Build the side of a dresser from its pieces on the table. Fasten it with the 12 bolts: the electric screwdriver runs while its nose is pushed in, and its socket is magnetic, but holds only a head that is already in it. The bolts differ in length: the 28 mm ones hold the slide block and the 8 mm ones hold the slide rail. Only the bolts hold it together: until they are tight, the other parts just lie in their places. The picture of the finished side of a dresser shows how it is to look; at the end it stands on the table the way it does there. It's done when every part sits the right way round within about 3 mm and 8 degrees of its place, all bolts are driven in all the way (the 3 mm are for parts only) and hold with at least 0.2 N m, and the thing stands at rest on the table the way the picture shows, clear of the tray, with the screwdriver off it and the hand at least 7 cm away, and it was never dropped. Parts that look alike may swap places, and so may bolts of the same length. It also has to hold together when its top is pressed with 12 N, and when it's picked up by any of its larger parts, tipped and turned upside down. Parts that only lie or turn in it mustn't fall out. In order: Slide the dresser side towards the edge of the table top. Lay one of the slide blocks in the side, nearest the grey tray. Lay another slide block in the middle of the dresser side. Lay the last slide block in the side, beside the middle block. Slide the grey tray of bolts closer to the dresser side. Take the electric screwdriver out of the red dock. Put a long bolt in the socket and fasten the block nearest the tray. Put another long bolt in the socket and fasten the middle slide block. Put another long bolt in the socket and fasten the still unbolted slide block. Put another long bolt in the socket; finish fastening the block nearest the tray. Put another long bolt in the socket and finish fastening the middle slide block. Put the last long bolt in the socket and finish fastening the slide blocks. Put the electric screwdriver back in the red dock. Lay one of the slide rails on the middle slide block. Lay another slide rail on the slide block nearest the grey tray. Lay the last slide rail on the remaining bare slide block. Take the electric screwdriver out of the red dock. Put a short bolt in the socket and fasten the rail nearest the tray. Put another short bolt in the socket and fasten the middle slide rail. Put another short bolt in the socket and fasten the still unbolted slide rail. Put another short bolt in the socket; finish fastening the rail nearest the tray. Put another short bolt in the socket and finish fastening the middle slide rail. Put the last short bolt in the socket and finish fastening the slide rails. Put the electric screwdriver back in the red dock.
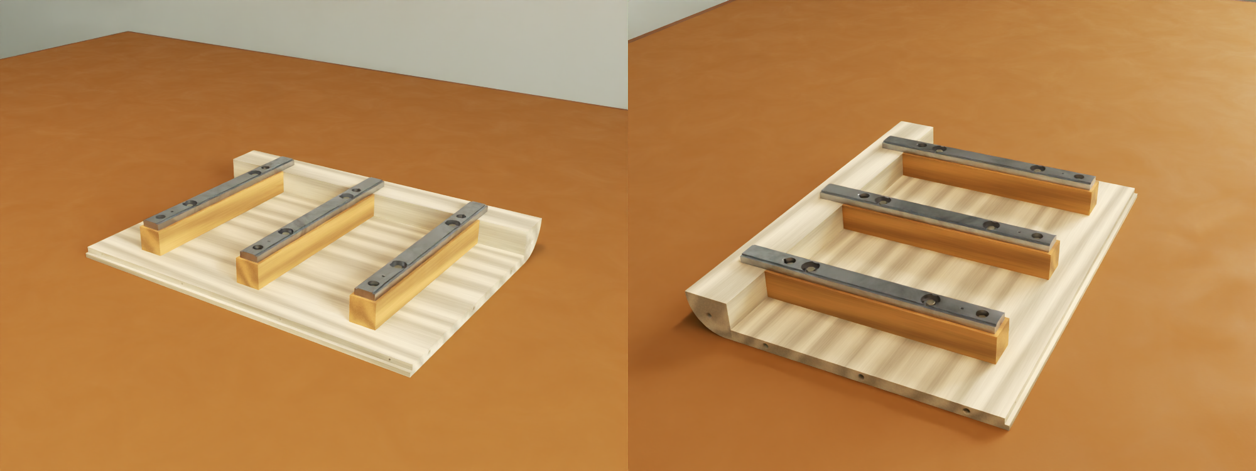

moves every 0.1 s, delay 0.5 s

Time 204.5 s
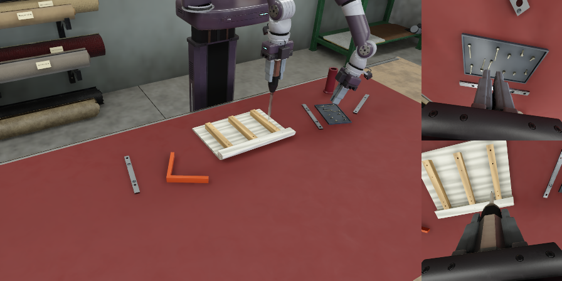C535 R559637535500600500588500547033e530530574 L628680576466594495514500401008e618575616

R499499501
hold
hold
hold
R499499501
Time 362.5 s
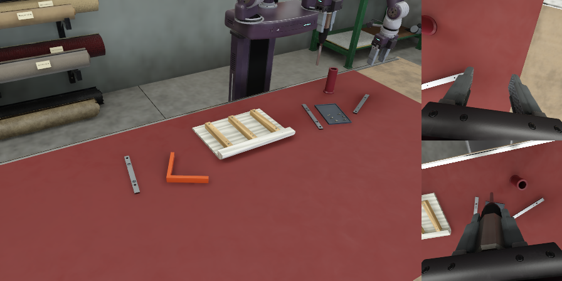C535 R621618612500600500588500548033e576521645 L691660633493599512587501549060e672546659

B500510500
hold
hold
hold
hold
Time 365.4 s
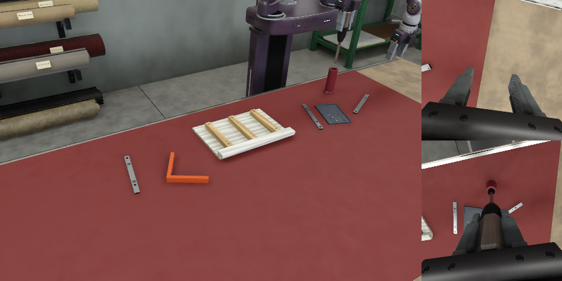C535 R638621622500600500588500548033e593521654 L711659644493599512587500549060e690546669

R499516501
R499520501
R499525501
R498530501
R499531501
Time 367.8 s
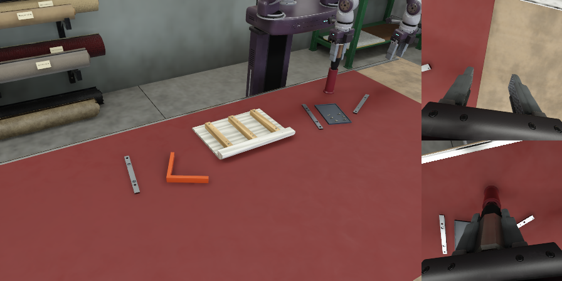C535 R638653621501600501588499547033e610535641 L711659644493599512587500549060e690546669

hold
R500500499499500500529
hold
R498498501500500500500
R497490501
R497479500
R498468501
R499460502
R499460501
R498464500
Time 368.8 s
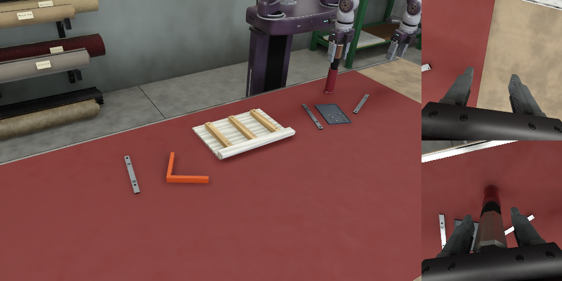C535 R638652621501600500588499547062e609534642 L711660644493599512587500549060e690546669

R499471499
R500478499
R500488500
R499495501
R499499501
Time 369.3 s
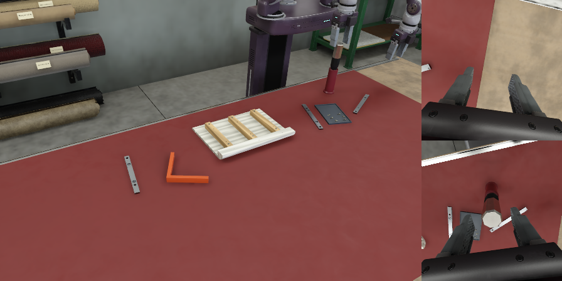C535 R637633621501600500588499548062e598525650 L711659644493599512587500549060e690546669

hold
hold
hold
hold
hold
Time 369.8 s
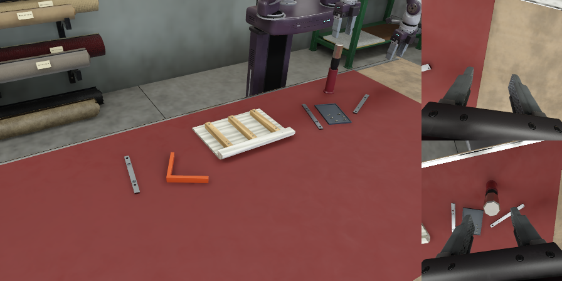C535 R638627621501600501588499547062e596523652 L711659644493599512587500549060e690546669

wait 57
R495501497501500500500 L495501496499503500500
R487504489 L488504488498509500500
R479509480502500501500 L479506478498515500500
R471513472503500502500 L472506469497521501500
R466516467503500502500 L469507465496524501500
R466518466502500502500 L468509465495525501500
R468522468502500502500 L466509465495525501500
R470526471502500502500 L466510465496525500500
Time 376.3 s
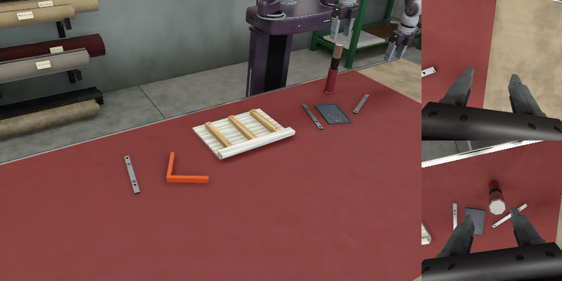C535 R633629616500600503588499547062e595524648 L706661639494599511593501537060e687547665

R471529473501500503500 L467509464496525500500
R472530473501500503500 L467508464496525500500
R474530474501500502500 L468507466496525500500
R476530476501500501500 L470506468496523500500
R481526481501500501500 L475505473497519500500
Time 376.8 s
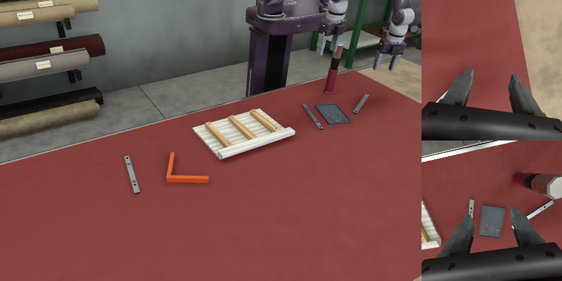C535 R616640599497600509588498547062e594531633 L689667620497600507600503492060e676553655

R487519488 L482504480497514499500
R493511493499500501500 L489502487498509500500
R498504498499500501500 L495501496
L499500500499501500500
hold
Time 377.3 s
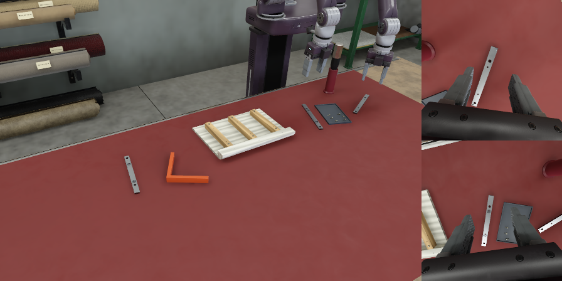C535 R602656585495599513588498547062e591543616 L672671602500600502587501451060e665561647

R500499501
hold
hold
hold
hold
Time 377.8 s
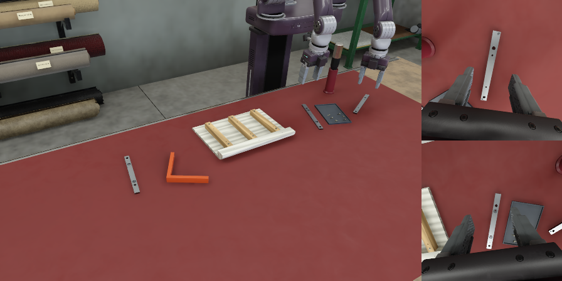C535 R600660583494599513588500547062e591546614 L669672599500600500583500444060e663563645

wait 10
L500502502500500500495
L502512505
L503523509500500500495
L504530510
L505531509500500500495
L503526505
L501518502499500500495
L500508501
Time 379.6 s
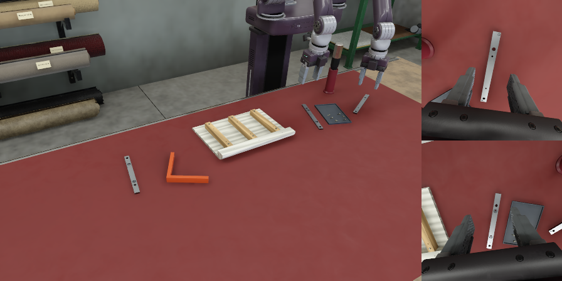C535 R600660583494599513588500547062e591546614 L670676600500600501583500444050e664566644

L500502502
hold
hold
hold
hold
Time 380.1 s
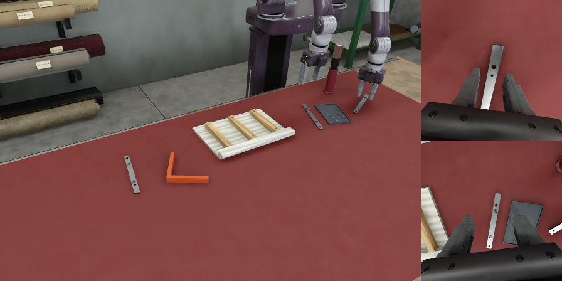C535 R600660583494599513588500547062e591546614 L671689602500600501583500444040e665575642

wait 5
L500501500
L501503500
L501504500
L500503500
L500502501
L500502501
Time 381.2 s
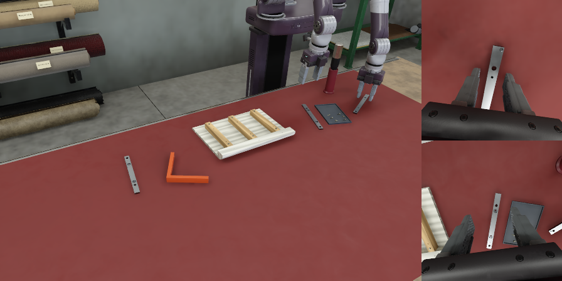C535 R600660583494599513588500547062e591546614 L671690602500600500583500444040e665575642

L500502501
L500501501
L500499501
hold
hold
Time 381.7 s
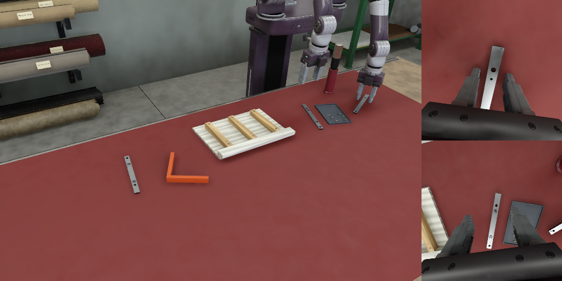C535 R600660583494599513588500547062e591546614 L671692602500600500583500444040e665577641

hold
hold
hold
hold
L500498501500500500460
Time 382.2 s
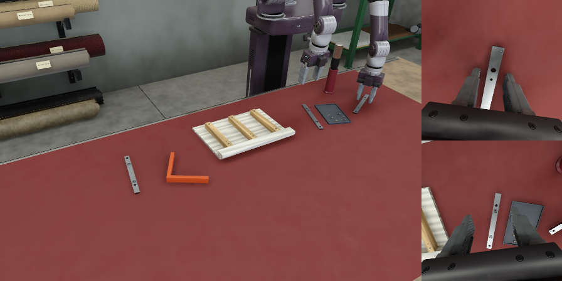C535 R600660583494599513588500547062e591546614 L671692602500600500583500444040e665577641

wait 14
L501497501
L501486502
L501474501
L500466501
L500465501
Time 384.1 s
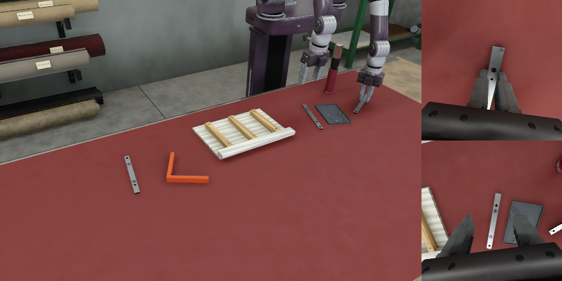C535 R600660583494599513588500547062e591546614 L671692602500600500582500443016e665577641

L500471500
L500481500
L500491500
hold
hold
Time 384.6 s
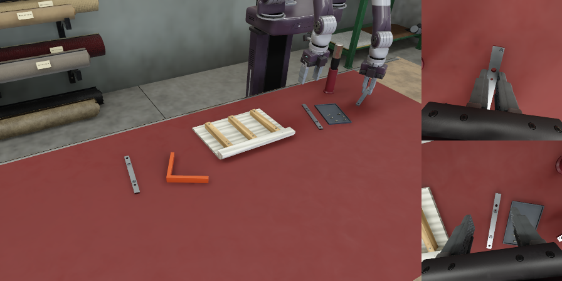C535 R600660583494599513588500547062e591546614 L672679602500600500583500444016e665566645

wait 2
R500496501 L500496501
R500490501e500492499 L500489501
R500482501e501483498 L500481502
R500476501e501477498 L500476501e500478499
R500472502e501474499 L500472501e500475499
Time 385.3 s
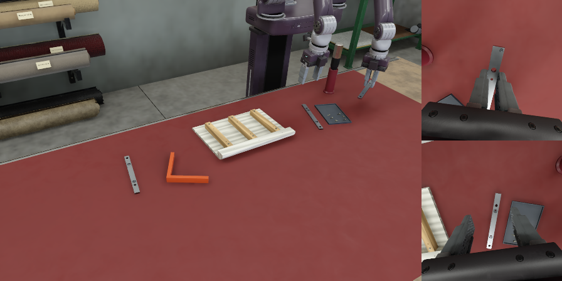C535 R600660583494599513588500547062e591546614 L672674602500600501583500444016e665563646

R500469502e501471499 L500469501e500471499
R500469501e501470499 L500469502e500470499
R500471501e501473499 L500471501e500473499
R500476501e501477499 L500475501
R500482502 L500482501
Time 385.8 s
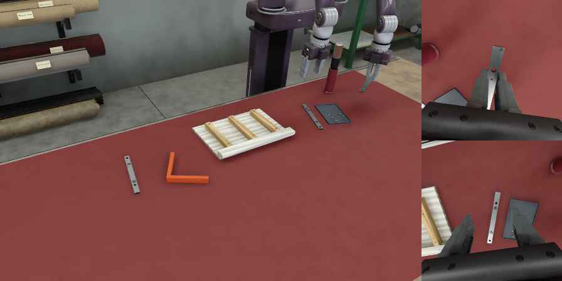C535 R600649583494599513588500547062e591535614 L672664602500600501583500444016e664553646

R500489501e501491499 L500489501
R500495501
hold
hold
L500498501
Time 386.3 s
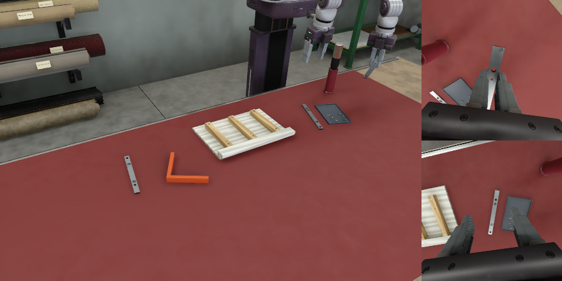C535 R600636583494599513588500547062e591522614 L672650602500600501583500444016e664539646

hold
B500499500
B500495500
B500487500
B500478499
B500470499
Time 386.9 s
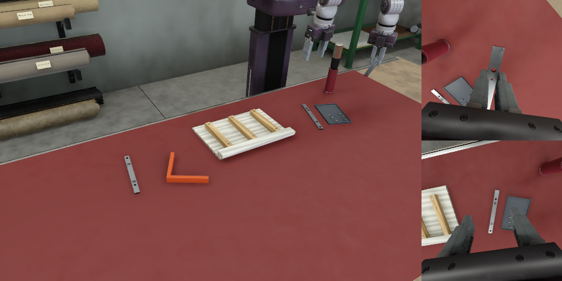C535 R600635583494599513588500547062e591521614 L672649602500600501583500444016e665538646

B500462499
B500455499
B500449499
B499444499
B499439499
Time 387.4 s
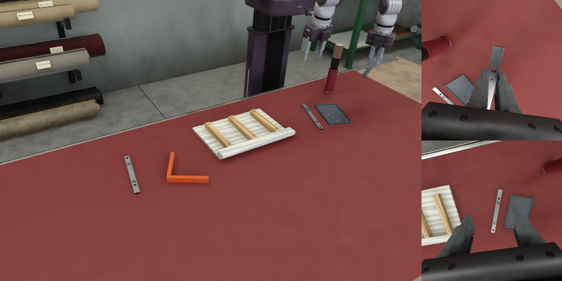C535 R595635580493599513588500547062e583521610 L666649599500600500582500443016e657538642

B500436498
B500433498
B500431498
B500431499
B500431498
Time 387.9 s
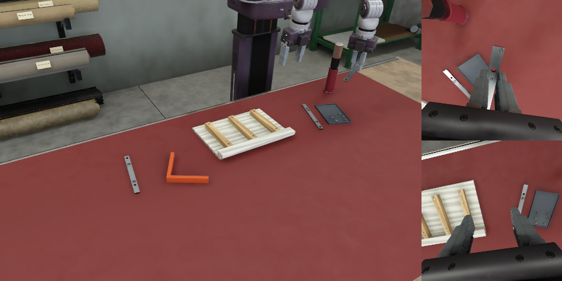C535 R570635567494599513588500547062e557521596 L642649586500600501582500443016e631538628

B499432498
B499435499
B500440499
B500444498
B500449498
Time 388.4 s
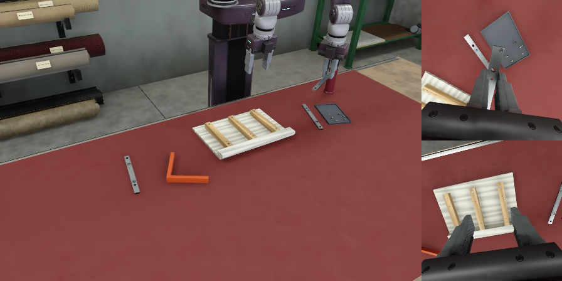C535 R533635548494599513589499546062e524521578 L605649565500600501582500443016e598538610

B500455499
B500462500
B500470500
B500478499
B500486499
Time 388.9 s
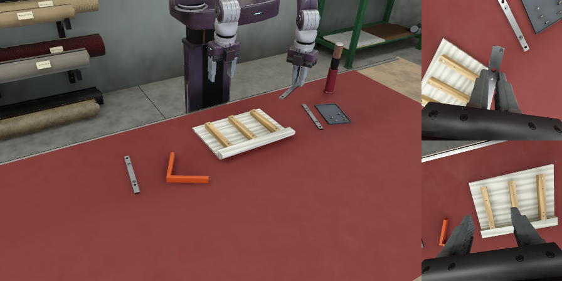C535 R506635534494599513589499546062e495521563 L578649551500600501582500442016e570538594

hold
hold
hold
hold
hold
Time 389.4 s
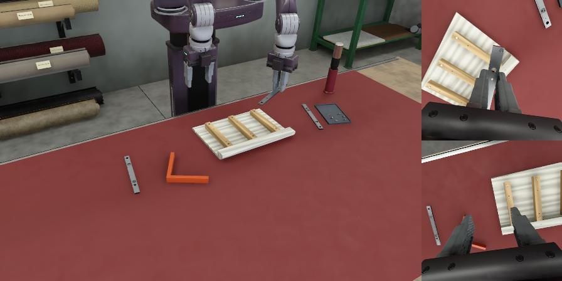C535 R491635526494599513589499545062e482521557 L562649543500600501581500442016e556538587

hold
hold
hold
R501499502
hold
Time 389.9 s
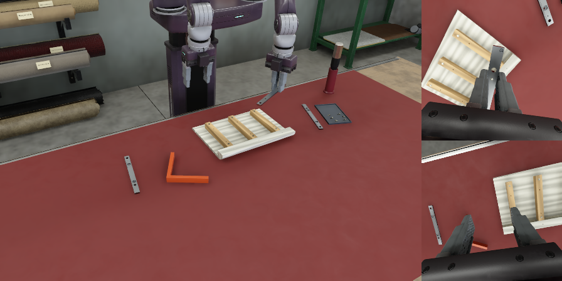C535 R491635526494599513589500545062e482521556 L562649543500600501581500442016e556538587

hold
hold
hold
hold
hold
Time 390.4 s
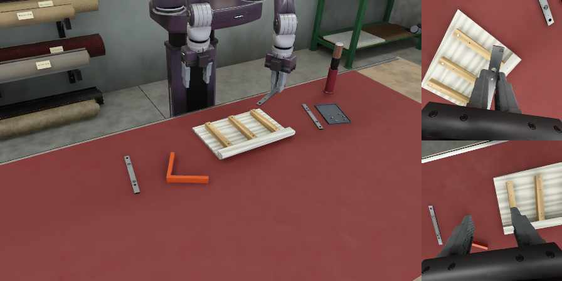C535 R491635526494599513589500545062e482521556 L562649543500600501581500442016e556538587

hold
R500502494496505498490 L504499500499502500500
R500507482488514496500 L512500498497506499500
R501509473482517493500 L524502497494512498500
R503506469478512492500 L537503497491519497500
R507504462469507490500 L540503494487519494500
R512503453458503487500 L533501487482514492500
R514501455457501485500 L524500474472508489500
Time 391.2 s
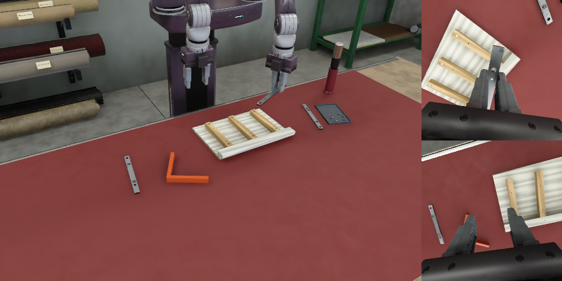C535 R491637520499600502594500533052e481521556 L566650542501600498577498437016e557538587

R513499467465500486500 L520498458459503485500
R519499482476499483500 L514496458456501486500
R527499492484497479500 L507494471464502490500
R532499500491495476500 L501495483474506493500
R531499505496494477500 L497495487479511494500
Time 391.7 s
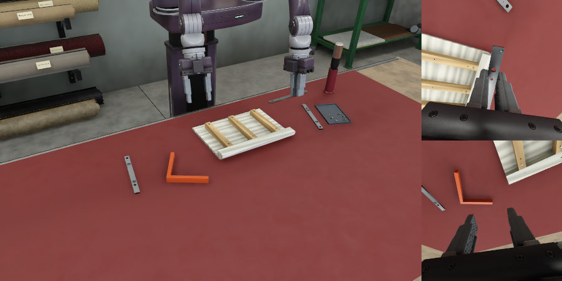C535 R495640500515584448597498524052e479526554 L582652534509594468558469425016e566539590

R530499509500493478500 L493496490482514495500
R531499515504491477500 L490497492484516496500
R532499518507489476500 L487497495485517497500
R532498521509488476500 L483498498487517499500
R531497522511487478500 L481499500489517501500
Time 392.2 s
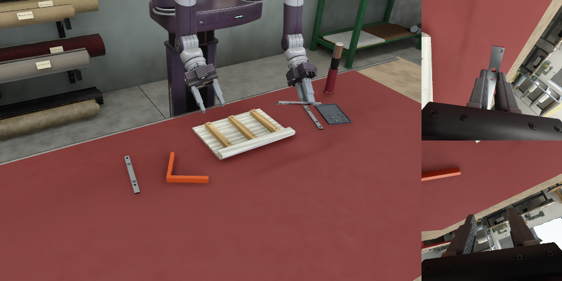C535 R508640494543557430590471532052e480539547 L585650519516557420543423453016e569552588

R527498522513487480500 L480499501490517502500
R522499521515487483500 L480498502491517502500
R516499520515488487500 L481497503492517503500
R512500520515488489500 L481497505494517504500
R512501523517487489500 L483498507496517505500
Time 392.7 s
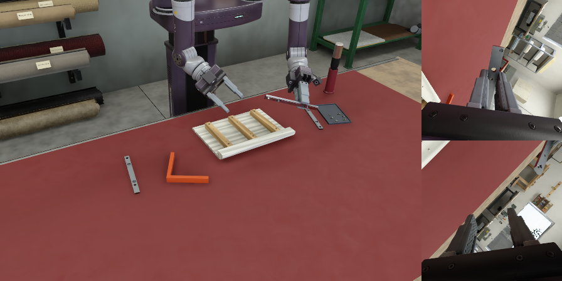C535 R525640503575540447563433539052e479548543 L578650516492535407527411464016e575563589

R512500524519486489500 L484498509496516506500
R511500525520485489500 L484498510496516506500
R507500524521485490500 L485499511497516506500
R502500524522485493500 L487499513497516506500
R497500524522485496500 L488499515499516507500
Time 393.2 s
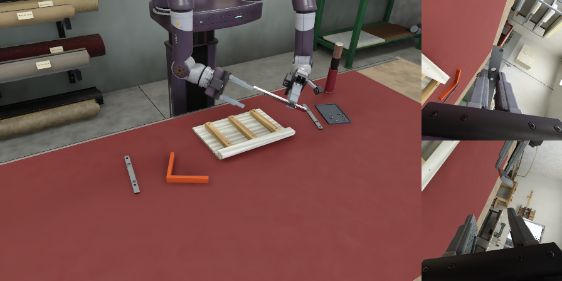C535 R534640513592530476536411527052e478555540 L568649518462522410521408468016e581571590

R494500523522485499500 L490499517501516507500
R493500522521485500500 L491499519501516507500
R494500520519487499500 L493499520501516507500
R494499518518488499500 L493499520501515507500
R493499519518487499500 L494499519501513507500
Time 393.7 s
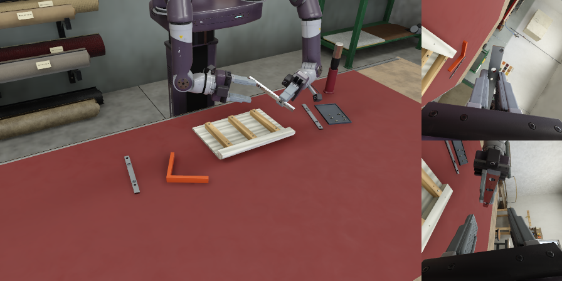C535 R538641525598517511518402496052e477564537 L561649524436513425522409466016e585579591

R494499517516489499500 L495498516501511506500
R496499513512492499500 L496497512500508505500
R497498508507495499500 L498497507500505504500
R499498503503497499500 L499499504500502502500
R500499501501499500500 L499499502
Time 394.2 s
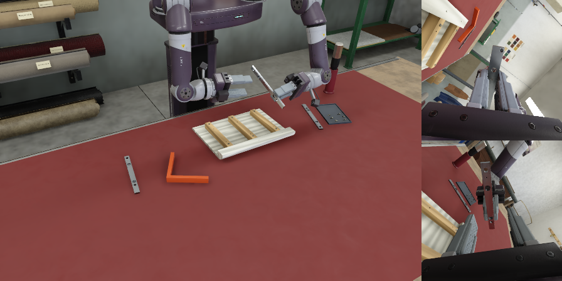C535 R534641536592506539521409465052e476572536 L558649534416505445522412458016e589586593

hold
hold
hold
hold
hold
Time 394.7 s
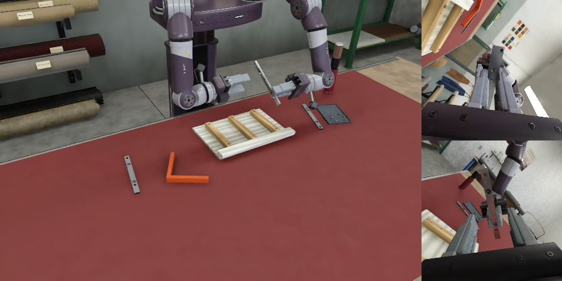C535 R533641539588500548524414456052e477576536 L557649537412500453523413456016e589589594

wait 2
R503500502500500500486
R514502504
R524504507
R528505509
R527505509500500499500
R523503509
R518501509
R515500509
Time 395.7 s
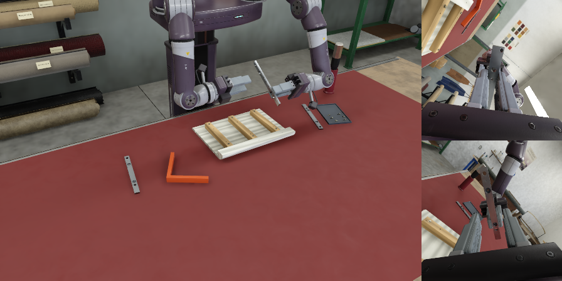C535 R537641540588500548524414456038e481578537 L556649537412501452523413456016e589589594

R512499508
R506499505
R501499502
hold
hold
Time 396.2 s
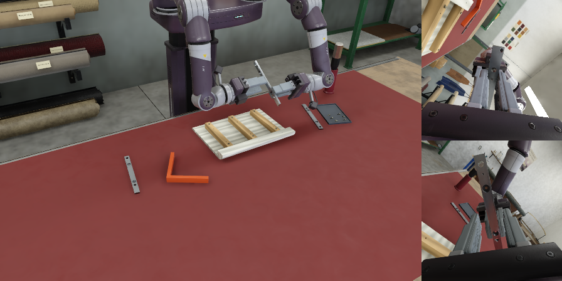C535 R550644544588499548523414456038e490580540 L557649537412500452523413456016e589589594

R499499501499500500462
hold
R500499501500500500500
hold
hold
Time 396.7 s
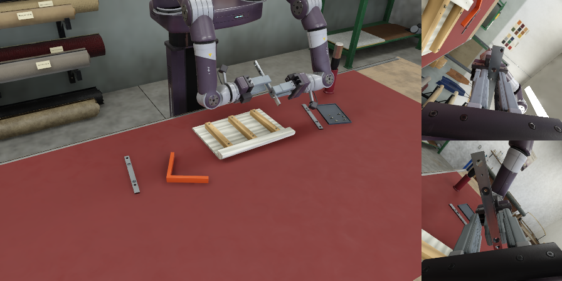C535 R553643545588499548523414456038e492580540 L557649537412500452523413456016e589589594

hold
hold
hold
hold
L499499501500500500528
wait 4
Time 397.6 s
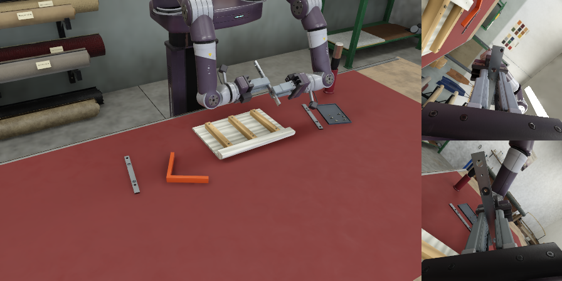C535 R553643545588499548523413456016e492579540 L557649537412501452523413456021e589589594

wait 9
R499499501 L500499501
R493500496499501500500 L516500506500498499500
R485501490496503500500 L538501514501495498500
R489502487492505500500 L539501510502491496500
R500502487487508501500 L525500498503487495500
R507503487484511501500 L515500490503485495500
R509503488483511501500 L513501488502484495500
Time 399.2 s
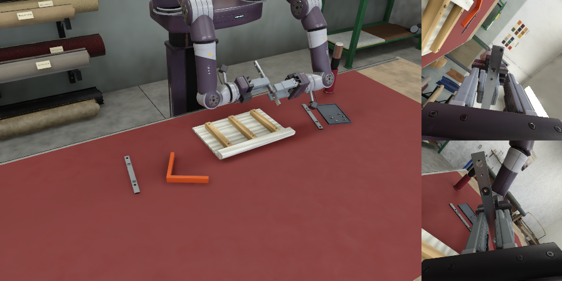C535 R552644544588500547523413456016e491580540 L559649538413501451523413456044e590589595

R509503488483511500500 L513501487501484496500
R508503488483511500500 L514500487500483497500
R507504488484511501500 L515500489500483498500
R506503488484511501500 L516500492501483498500
R504504487484510503500 L519500494503483498500
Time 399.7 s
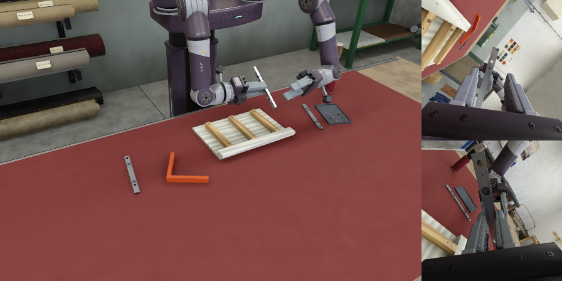C535 R551646538594509533519406472016e489574539 L573650537425509435526413458044e596583599

R501504486484510504500 L521501497505483498500
R499504486484510506500 L522501500506483499500
R498504485484510507500 L524500501506482499500
R498503485485510507500 L524500502505482499500
R497502485485510507500 L524500502504482500500
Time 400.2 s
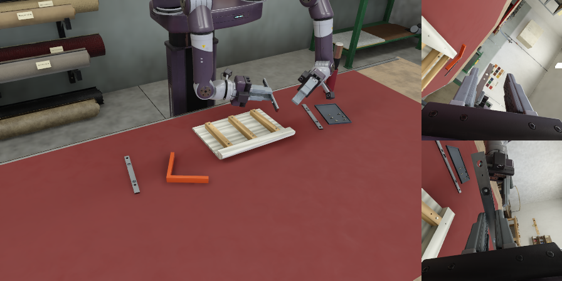C535 R555648530598518509518402499016e491570541 L581651530449513415534412466044e595578599

R495502485485510508500 L524500503504482501500
R494503485486510509500 L524500506505482502500
R491504486487509511500 L525500510507481503500e499485497
R488504486488509513500 L526500513509481503500
R486505486489509514500 L527501515509481504500
